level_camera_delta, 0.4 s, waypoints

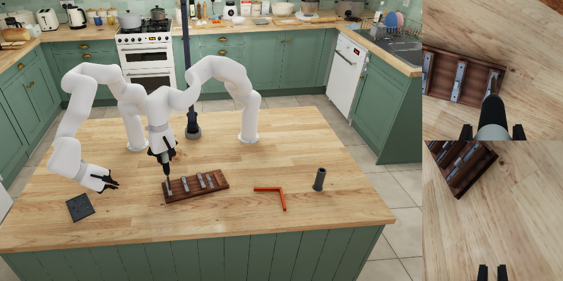R -469 915 917, 61 75 26, -27 51 -82, 8. L -219 768 928, 1 100 0, -84 1 -54, 34. Camera 1028, -2 60 80, 100 3 0

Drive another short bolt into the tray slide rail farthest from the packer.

R473500488528544525501 L499502501500500500466
